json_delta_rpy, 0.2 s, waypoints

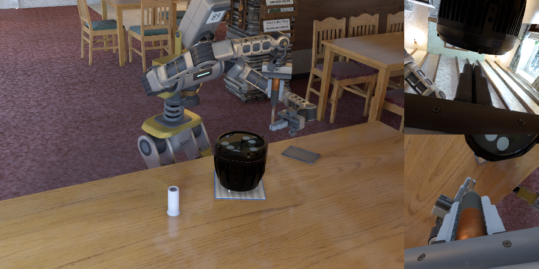R 450 44 348, 1 1 -100, -85 -52 -1, 31. L 453 54 205, -20 -98 -8, 98 -20 0, 3. Base. Camera 1382 -1405 991, -60 67 -44, 74 68 2

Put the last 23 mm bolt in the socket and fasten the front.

{"right": {"position": {"x": 0.1, "y": 0.0, "z": -1.0}, "rotation": {"roll": 0.0, "pitch": 0.0, "yaw": 8.7}, "grip": 0.00}, "left": {"position": {"x": -0.1, "y": -0.1, "z": 1.4}, "rotation": {"roll": -0.2, "pitch": 0.0, "yaw": 0.0}, "grip": 0.05}, "base": {"forward": -0.1, "left": 0.0, "turn_left": 0.0}}
